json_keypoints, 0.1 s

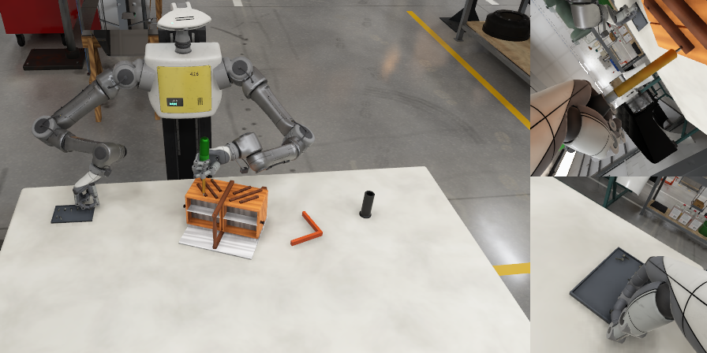R 491 -386 6, 19 12 -97, 15 -98 -9, 0, tips 19 44 122, 20 57 123, 7 47 74, -11 44 67. L 696 24 281, 89 -45 -6, 45 89 5, 0, tips 23 -65 115, 22 -42 71, 6 -40 72, -11 -37 66. Base. Camera 2077 -5 1333, -78 15 -60, 15 99 5
{"right": {"points": [468.3, -400.3, 122.6, 489.9, -376.3, 6.6, 492.9, -396.0, 4.8], "thumb": [18.7, 44.4, 121.8], "index": [19.5, 56.9, 123.2], "middle": [7.3, 47.3, 74.2], "ring": [-10.6, 43.9, 66.7]}, "left": {"points": [589.2, 78.0, 288.3, 700.8, 33.3, 281.3, 691.8, 15.5, 280.4], "thumb": [22.6, -64.6, 115.0], "index": [21.5, -42.2, 71.4], "middle": [5.6, -40.3, 71.7], "ring": [-10.6, -37.1, 65.7]}, "base": [0.0, 0.0, 0.000]}

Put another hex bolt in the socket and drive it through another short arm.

{"right": {"points": [468.5, -400.3, 121.7, 490.0, -376.3, 5.7, 493.0, -396.0, 3.9], "thumb": [18.7, 45.9, 121.3], "index": [19.6, 55.7, 123.0], "middle": [7.2, 47.6, 73.9], "ring": [-10.6, 43.9, 66.8]}, "left": {"points": [588.2, 75.9, 288.9, 699.8, 31.2, 281.2, 690.8, 13.4, 280.2], "thumb": [24.5, -71.2, 109.7], "index": [22.5, -49.2, 59.7], "middle": [5.5, -49.4, 62.9], "ring": [-11.0, -47.1, 58.2]}, "base": [0.0, -0.1, 0.000]}
